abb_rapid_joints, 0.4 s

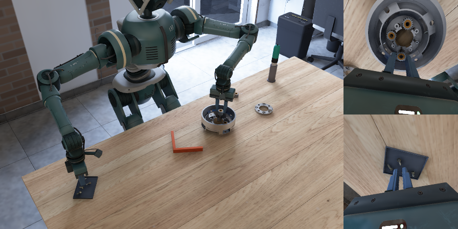R joints 18 88 -37 81 -89 71 -84, 350 -599 35, 0 0 -100, 97 -25 0, 11. L joints 86 37 -101 109 -97 79 12, 413 124 69, 0 0 -100, -88 -48 0, 26. Torso joints 344. Base. Camera 1354 -945 1130, -61 50 -61, 64 77 -2
T_ROB_R: MoveAbsJ [17.8,88.1,-36.9,81.0,-88.5,70.8,-83.6], vmax, fine, tool0;
T_ROB_R: g_MoveTo 11.1;
T_ROB_L: MoveAbsJ [86.3,36.8,-100.7,109.0,-96.9,78.9,11.6], vmax, fine, tool0;
T_ROB_L: g_MoveTo 26.2;
Set_torso [343.6];
Set_base [0.0,0.0,0.0];

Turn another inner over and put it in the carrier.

T_ROB_L: MoveAbsJ [85.4,36.6,-101.1,108.7,-97.9,78.2,11.7], vmax, fine, tool0;
T_ROB_L: g_MoveTo 16.3;
